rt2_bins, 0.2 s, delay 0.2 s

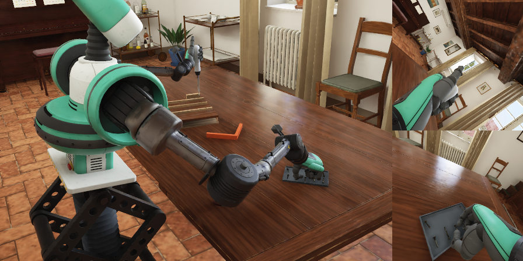R 618 -247 10, 7 24 -97, 98 -21 2, 2, tips 17 35 106, 18 60 108, 6 43 75, -10 40 67, -21 39 60. L 729 541 306, 95 -17 27, -15 -98 -9, 0, tips 68 -94 79, 21 -36 78, 5 -29 67, -11 -27 63, -27 -33 69. Base. Camera -230 -1033 706, 44 79 -41, 86 -50 -4

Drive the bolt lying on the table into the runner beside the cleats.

0 128 128 128 128 128 128 250 128 128 128 128 128 128 128 128 128 128 128 128 128 128 128 128 128 126 128 128 128 255 128 128 128 128 128 128 128 128 128 128 128 128 128 128 128 128 128 128
